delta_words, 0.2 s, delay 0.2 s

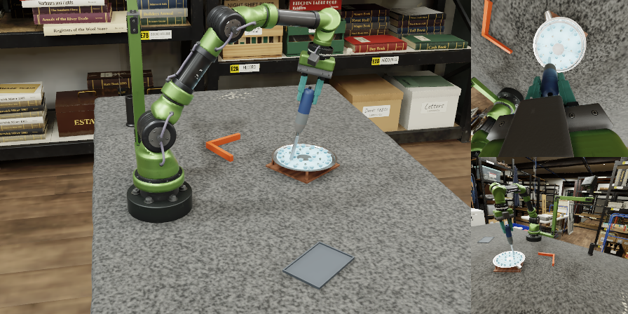R 208 544 1546, -18 98 1, 97 18 -13, 34. Camera 1534, 0 43 90, 100 -1 0

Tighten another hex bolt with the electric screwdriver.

R left 35 up 5 near 6 tipaway 1 tipright 10 close 34
